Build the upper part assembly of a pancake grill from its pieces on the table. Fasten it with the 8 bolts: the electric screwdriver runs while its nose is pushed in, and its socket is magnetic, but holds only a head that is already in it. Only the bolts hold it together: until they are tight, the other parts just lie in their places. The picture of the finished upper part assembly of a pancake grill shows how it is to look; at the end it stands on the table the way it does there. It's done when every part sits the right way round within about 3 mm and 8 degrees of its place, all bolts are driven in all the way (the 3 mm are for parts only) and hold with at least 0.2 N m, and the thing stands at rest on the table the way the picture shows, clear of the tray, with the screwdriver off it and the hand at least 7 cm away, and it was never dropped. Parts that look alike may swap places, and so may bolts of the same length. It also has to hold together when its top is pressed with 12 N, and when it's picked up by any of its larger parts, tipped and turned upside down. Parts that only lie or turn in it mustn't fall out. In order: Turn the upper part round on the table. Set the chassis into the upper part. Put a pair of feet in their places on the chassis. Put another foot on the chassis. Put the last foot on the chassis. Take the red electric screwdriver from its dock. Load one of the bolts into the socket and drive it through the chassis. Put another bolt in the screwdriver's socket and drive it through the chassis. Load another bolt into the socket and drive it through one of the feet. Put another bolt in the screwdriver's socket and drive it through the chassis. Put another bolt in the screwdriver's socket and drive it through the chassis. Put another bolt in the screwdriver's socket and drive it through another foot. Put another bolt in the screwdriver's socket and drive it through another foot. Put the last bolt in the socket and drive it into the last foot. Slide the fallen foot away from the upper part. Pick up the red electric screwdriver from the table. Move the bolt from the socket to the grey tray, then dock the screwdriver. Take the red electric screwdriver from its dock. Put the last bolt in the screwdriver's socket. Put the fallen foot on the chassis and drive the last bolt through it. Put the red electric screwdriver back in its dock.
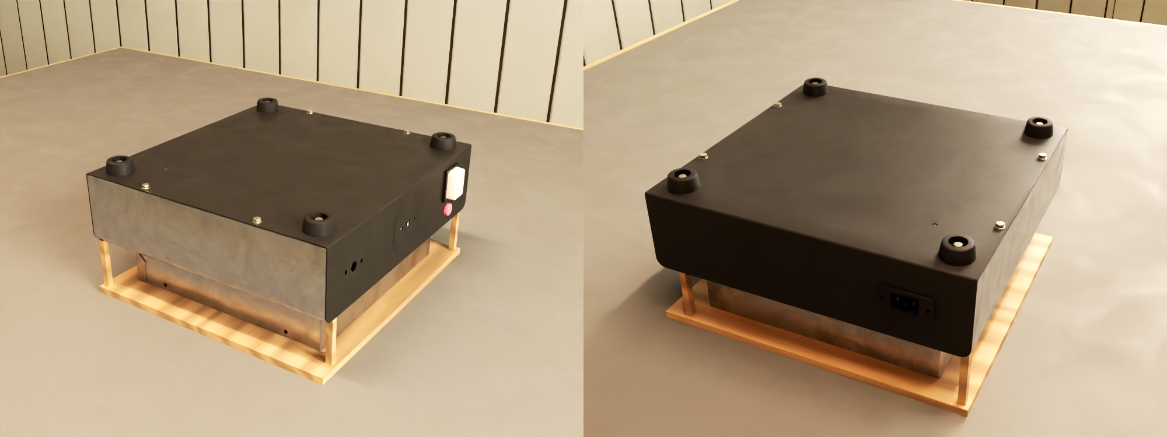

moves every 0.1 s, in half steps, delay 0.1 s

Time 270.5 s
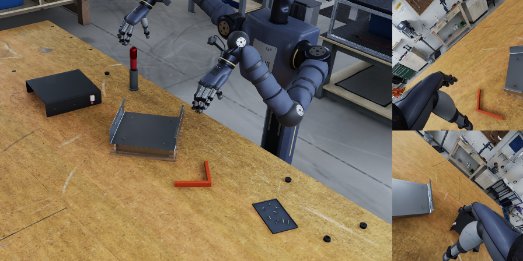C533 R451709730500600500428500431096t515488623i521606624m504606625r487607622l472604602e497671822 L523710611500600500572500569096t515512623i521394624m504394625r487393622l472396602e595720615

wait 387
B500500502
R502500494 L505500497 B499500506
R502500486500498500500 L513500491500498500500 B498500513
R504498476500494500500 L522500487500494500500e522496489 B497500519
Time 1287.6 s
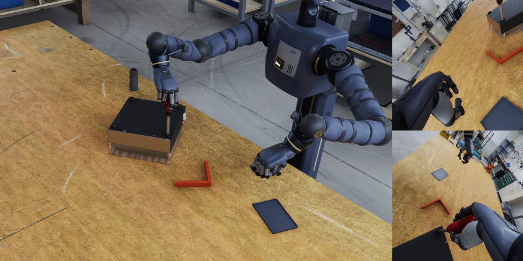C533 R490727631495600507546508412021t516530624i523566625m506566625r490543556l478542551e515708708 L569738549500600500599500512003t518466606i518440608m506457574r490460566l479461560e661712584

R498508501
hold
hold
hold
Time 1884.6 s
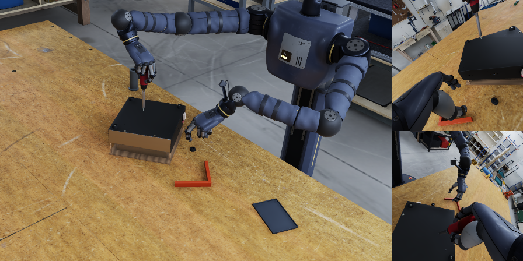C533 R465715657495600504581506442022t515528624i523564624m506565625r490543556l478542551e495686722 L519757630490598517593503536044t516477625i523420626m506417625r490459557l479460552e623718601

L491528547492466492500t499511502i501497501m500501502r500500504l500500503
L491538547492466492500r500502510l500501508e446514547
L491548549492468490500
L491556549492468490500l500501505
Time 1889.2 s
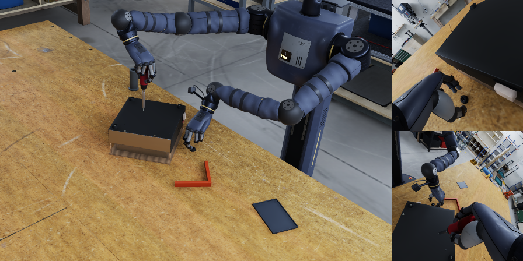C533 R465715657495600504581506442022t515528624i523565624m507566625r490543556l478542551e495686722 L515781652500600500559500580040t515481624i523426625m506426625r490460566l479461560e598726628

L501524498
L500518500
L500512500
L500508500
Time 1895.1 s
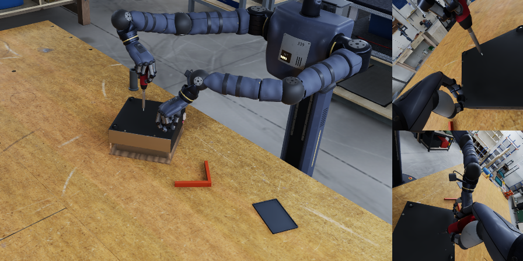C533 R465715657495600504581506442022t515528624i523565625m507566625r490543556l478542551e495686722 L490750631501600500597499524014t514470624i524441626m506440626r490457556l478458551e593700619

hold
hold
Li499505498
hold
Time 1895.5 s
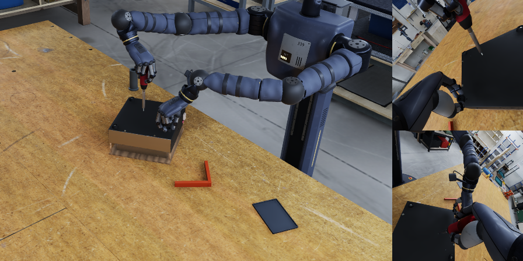C533 R465715657495600504581506442022t515528624i523565625m507566625r490543556l478542551e495686722 L490750631501600500597499524014t514470624i524441626m506440625r490457556l478458551e593700619

hold
Lt502489497
hold
hold
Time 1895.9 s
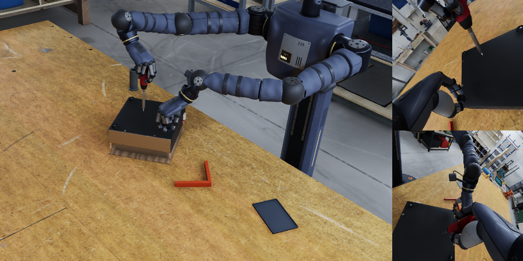C533 R465715657495600504581506442022t515528624i523565625m507566625r490543556l478542551e495686722 L490750631501600500597499524014t514470625i524441625m506440625r490457556l478458551e593700619

hold
Lt501490497
hold
hold
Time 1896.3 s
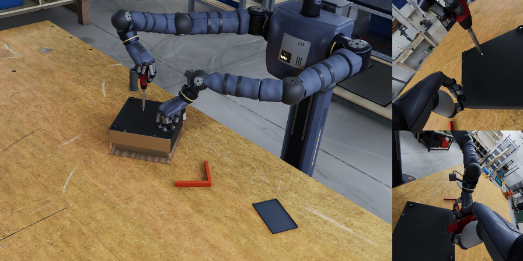C533 R465715657495600504581506442022t515528624i523565625m507566625r490543556l478542551e495686722 L490750631501600500597499524014t515470624i524441625m506440625r490457556l478458551e593700619

hold
hold
hold
Rm499491496
hold
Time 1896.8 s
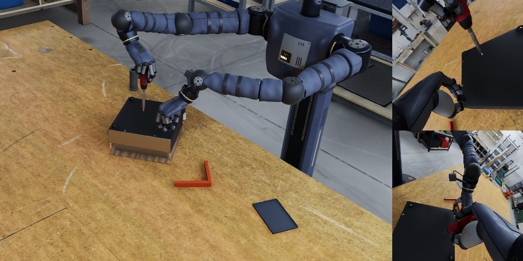C533 R465715657495600504581506442022t515528624i523565625m507566625r490543556l478542551e495686722 L490750631501600500597499524014t515470624i524441625m506440625r490457556l478458551e593700619

Lt500490497
hold
hold
Rm500492497
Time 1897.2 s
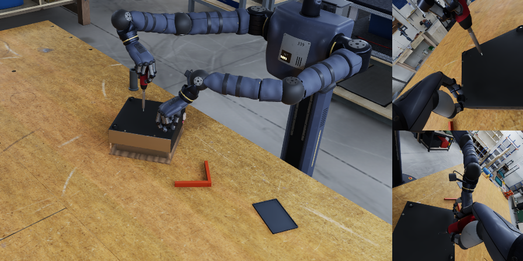C533 R465715657495600504581506442021t515529624i523565624m506565625r490543556l478542551e495686722 L490750631501600500597499524014t514470624i524441625m506440625r490457556l478458551e593700619

hold
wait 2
L500502500
Rt501519494 L499506502
L499510504
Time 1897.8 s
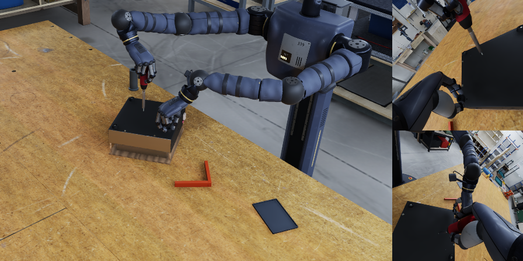C533 R465715657495600504581506442021t515529624i523565625m506565625r490543556l478542551e495686722 L490751631501600500597499524014t514470624i524441625m506440625r490457556l478458551e593700619

L498514506
L498518506t501490498
L499520504
L499516502
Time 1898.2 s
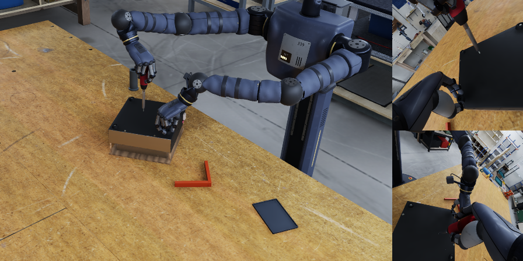C533 R465715657495600504581506442021t515529624i523565625m506565625r490543556l478542551e495686722 L489754632501600500597499524014t514470624i524441625m506440625r490457556l478458551e592701621

L500510500
L502506501
L502506501
hold
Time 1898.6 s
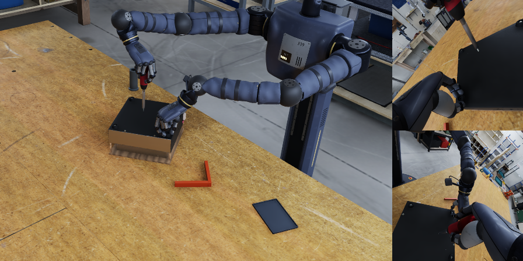C533 R465715657495600504581506442021t515529624i523565625m506565625r490543556l478542551e495686722 L489757632501600500597499524014t514470624i524441625m506440625r490457556l478458551e592703621

hold
hold
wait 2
Lt502489497
hold
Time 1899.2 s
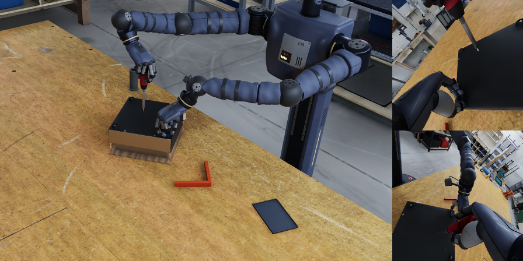C533 R465715657495600504581506442021t515529624i523565625m506565625r490543556l478542551e495686722 L489757632501600500597499524014t514470624i524441625m506440625r490457556l478458551e592703622

hold
Lt501490497
hold
hold
L500500500
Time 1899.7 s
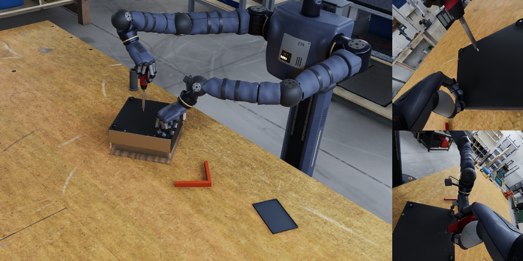C533 R465715657495600504581506442021t515529624i523565625m506565625r490543556l478542551e495686722 L489757632501600500597499524014t515470624i524441625m506440625r490457556l478458551e592703622

L499500498
hold
hold
Lt501491498
Lt500496499i499502499m500502499
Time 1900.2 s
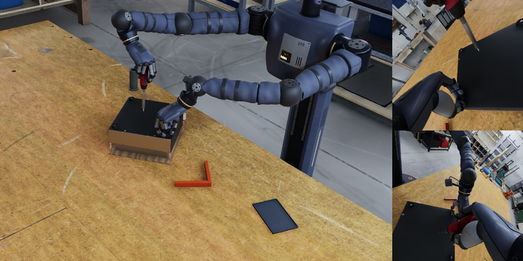C533 R465715657495600504581506442021t515529624i523565625m506565625r490543556l478542551e495686722 L489757631501600500597499524014t515470624i524441625m506441625r490457556l478458551e592703622

Lt500501500i500499500m500499500
Lt500502500i500498500m500498500
Lt500503500i500497500m500497500
Lt500504500i500496500m500496500
Lt500506500i500491500m500491500r500501502l500501501
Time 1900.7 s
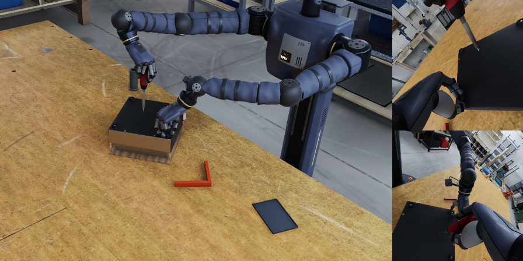C533 R465715657495600504581506442021t515529624i523565624m506565625r490543556l478542551e495686722 L489757631501600500597499524019t515473624i524439625m506439625r490457556l478458551e592703622

L500498500t500503500r500502506l501502505
Lr500501505l500502504
Lr500501503l500502505
Lr500500502l500501504
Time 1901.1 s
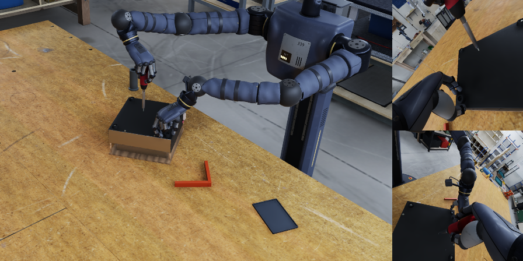C533 R465715657495600504581506442021t515529624i523565625m506565625r490543556l478542551e495686722 L489757631501600500597499524032t515477624i524431625m506430625r490459561l479460555e592703622

Lt500499500l501501504
Lr500500502l501500502
Lr500500502l500500501
hold
Lr500500502
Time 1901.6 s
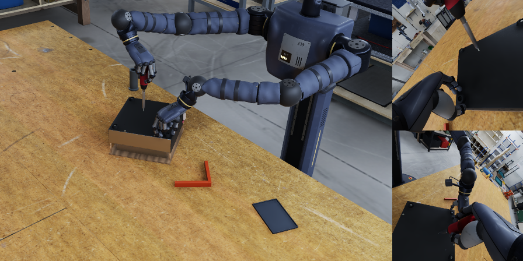C533 R465715657495600504581506442021t515529624i523565624m506565625r490543556l478542551e495686722 L489757631501600500597499524031t515476624i524430625m506430625r490459564l479461559e592703622

hold
hold
Lr500501501
hold
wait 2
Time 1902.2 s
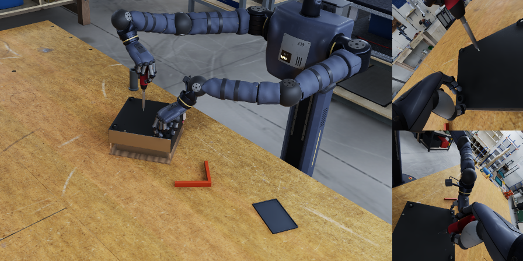C533 R465715657495600504581506442021t515529624i523565625m506565625r490543556l478542551e495686722 L489757631501600500597499524031t515476624i524430625m506430625r490460566l479461559e592703622

hold
hold
hold
hold
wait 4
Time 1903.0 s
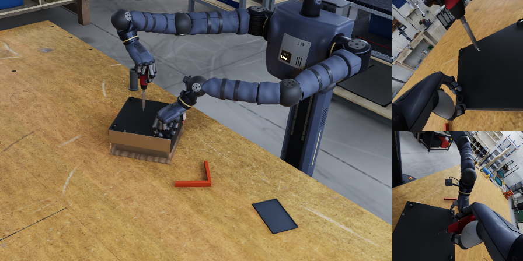C533 R465715657495600504581506442021t515529624i523565625m506565625r490543556l478542551e495686722 L489757631501600500597499524031t515476624i524430625m506430625r490460566l479461559e592703622

hold
hold
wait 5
Rt500519494
hold
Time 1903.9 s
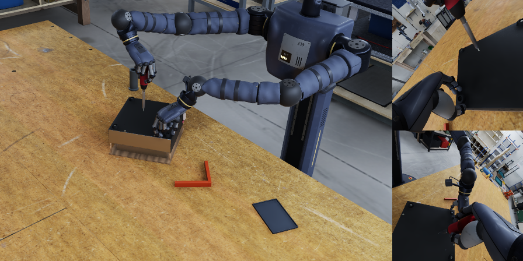C533 R465715657495600504581506442021t515529624i523565625m506565625r490543556l478542551e495686722 L489757631501600500597499524031t515476624i524430625m506430625r490460566l479461559e592703622

hold
Rt501519494
hold
hold
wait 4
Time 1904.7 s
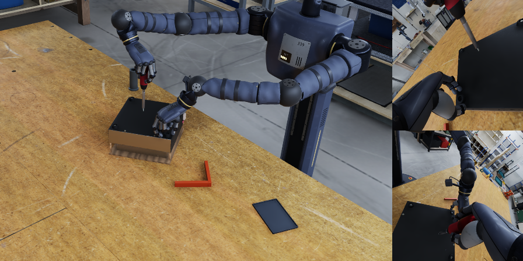C533 R465715657495600504581506442021t515529624i523564624m506566625r490543556l478542551e495686722 L489757631501600500597499524031t515476624i524430625m506430625r490460566l479461559e592703622

L502498501
L500492500
Rt502519494 L501482498i500501500m500501500
L504472495499500502500
L511468484500500508500t500498500
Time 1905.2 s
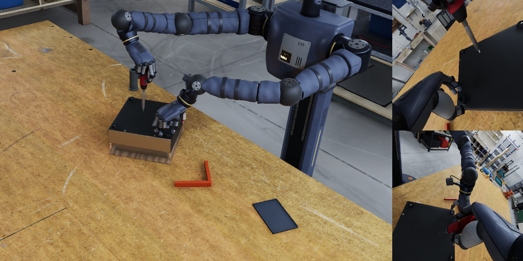C533 R465715657495600504581506442021t515529624i523565624m506566625r490543556l478542551e495686722 L489755631500600500597499524031t515476624i524431625m506430625r490460566l479461559e592702622

L523468469502500515500t501492499i499503500m500503499r500500499l500500499
L536474452502500521500t501486497i499506499m500506498r500500497l501500497
L549480437503500528500t502480494i499510497m500510496e586514422
L555486428505502535500t501486496i499508498m500508498r500500497l501499497
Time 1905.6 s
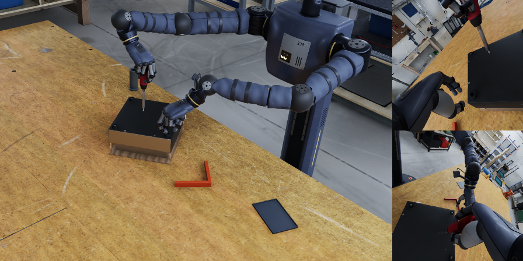C533 R465715657495600504581506442021t515529624i523565624m506565625r490543556l478542551e495686722 L494748623488599501596512524016t516466623i523435625m506435624r491460564l479461557e600702612

L556492426506502537500t501488496i499507498m500507498r500500497l501499497
L546498432504502536500t500497499i500503500m500503500
L529510446504502536500t500495498i500504499m500504499r500500497l500500498
L510524463504502538500t500499500i500503500m500502500r499500497l500500498
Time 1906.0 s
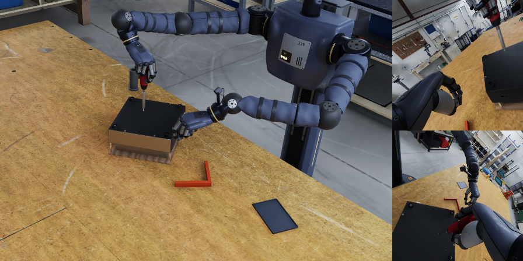C533 R466715656495600504581506442021t515529624i523565624m506565625r490543556l478542551e495686722 L503747608462592504590536523000t517454619i523442623m506443622r491460561l480460554e621709598

L491538481504502538500t500495499i499505499m500504500l500500498
R502498501 L477546492504502538500t501493498i499505499m500504499r500499498l500499498
R507498496 L471550500504500536500i499505499m500504499r500499498
R516498488 L472550505504500532500t499512505i501497502m500495503r500500503l500500503
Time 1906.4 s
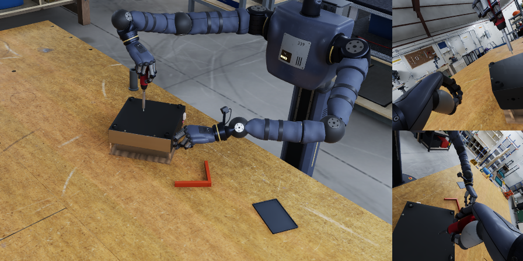C533 R466715656495600504581506442021t515529624i523565624m506565625r490543556l478542551e495686722 L500754605438578507577559524000t516453619i522444624m506446622r490460558l479460552e629724602

R526498474 L470544510503500526500t499513505r500500509l500501508
R537498463 L467536514501500519500r500500508
R546500454 L464526517501500511500r500499504
R551502450 L466518520500500506500r500500501l500500501
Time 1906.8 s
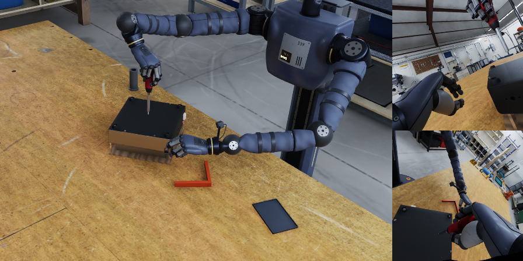C533 R472715650495600504581506442021t515529624i523565624m506565625r490543556l478542551e496688720 L493762607426566509566571524009t515464624i523441625m506441625r490460565l479461559e624737614

R552502448 L469512521
R552500448 L477508516
R549500449e509500474 L485504510
R544504454 L490502506e489500511
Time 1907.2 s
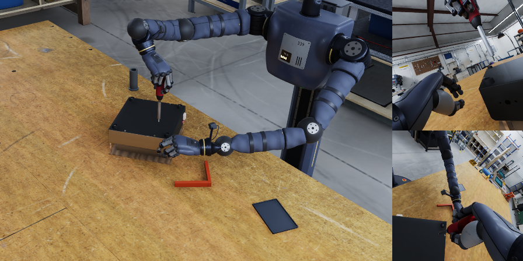C533 R483716639495600504581506442021t515529624i523565624m506565625r490543556l478542551e498690715 L487765610425565509565572524009t515465624i523441625m506441625r490460566l479461559e617738620

R535508464
R525510476 L499496502
R515520490
R505514495
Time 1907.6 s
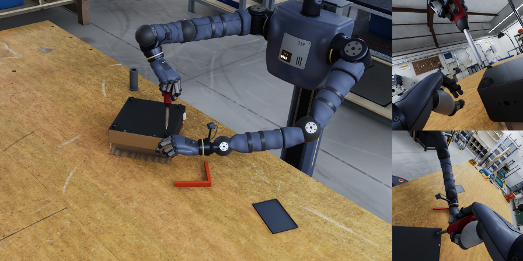C533 R489718632495600504581507442021t515529624i523565624m506566625r490543556l478542551e499689711 L486765611425565509565572524009t515465624i523441625m506441625r490460566l479461559e615738621

R502510499
R502504501
hold
hold
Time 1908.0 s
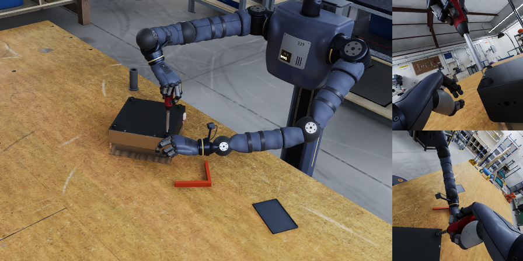C533 R490721632495600504581506442021t515529624i523565624m506565625r490543556l478542551e499691711 L486765611425565509565572524009t515465624i523441625m506441625r490460566l479461559e615739621

R500498500
hold
hold
hold
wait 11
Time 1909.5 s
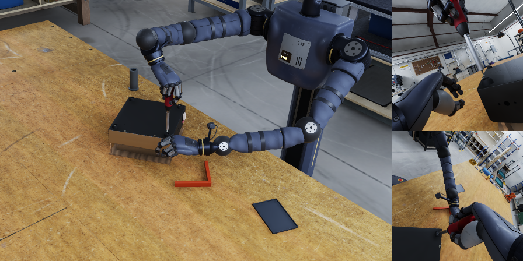C533 R490721632495600504581506442021t515529624i523565624m506565625r490543556l478542551e499691711 L486765611425565509565572524009t515465624i523441625m506441625r490460566l479461559e615739621

hold
hold
hold
hold
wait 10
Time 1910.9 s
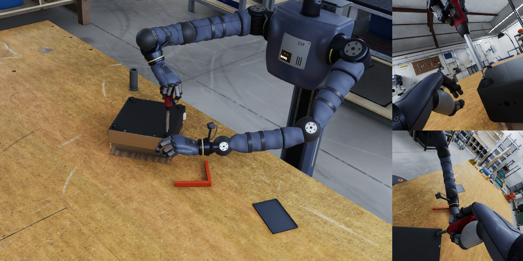C533 R490721632495600504581506442021t515529624i523565624m506565625r490543556l478542551e499691711 L486765611425565509565572524009t515465624i523441625m506441625r490460566l479461559e615739621

hold
hold
hold
hold
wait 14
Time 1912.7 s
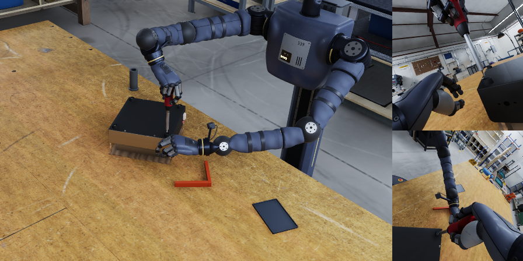C533 R490721632495600504581506442021t515529624i523565624m506565625r490543556l478542551e499691711 L486765611425565509565572524009t515465624i523441625m506441625r490460566l479461559e615739621

Rm501492497
hold
hold
hold
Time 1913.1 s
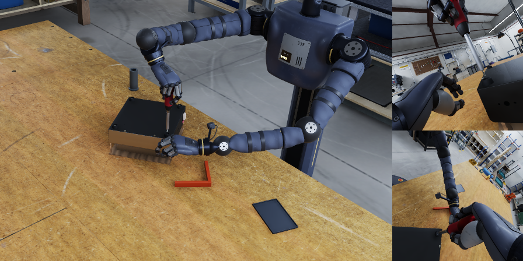C533 R490721632495600504581506442022t515528624i524564624m507566625r490543556l478542551e499691711 L486765611425565509565572524009t515465624i523441625m506441625r490460566l479461559e615739621

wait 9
Rt502520494
hold
hold
Rm499492497
